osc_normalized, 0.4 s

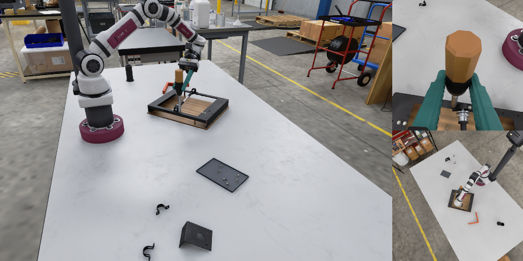R 329 -5 163, -55 -61 -57, -74 67 0, 30. Camera 53 -998 575, 29 81 -52, 94 -33 1

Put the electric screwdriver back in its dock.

[-0.013, -0.001, -0.014, 0.000, 0.000, 0.000, 1.00]
